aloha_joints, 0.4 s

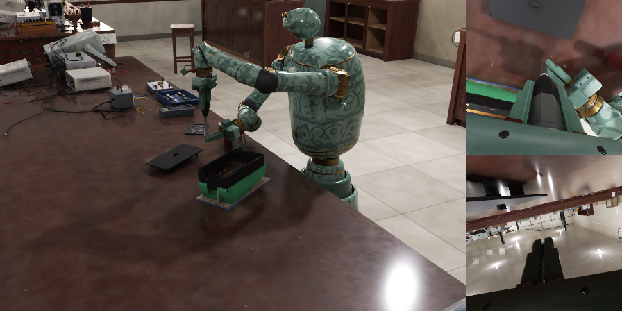R joints 55 4 -75 95 -8 -81 -84, 580 98 113, 95 25 -20, -26 97 0, 4. L joints 110 17 -80 70 141 -132 55, 592 102 258, 0 0 -100, -73 -68 0, 29. Torso joints 231. Base. Camera 990 2049 843, -24 -90 -37, -97 26 -1
[1.926, 0.305, -1.389, 1.222, 2.458, -2.298, 0.957, 0.26, 0.954, 0.063, -1.309, 1.663, -0.133, -1.418, -1.467, 0.03, 0.231, 0.000, 0.000, 0.000]

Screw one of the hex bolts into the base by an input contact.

[1.852, 0.283, -1.266, 1.220, 2.446, -2.435, 0.478, 0.17, 0.955, 0.063, -1.311, 1.660, -0.140, -1.415, -1.464, 0.00, 0.231, 0.000, 0.000, 0.000]
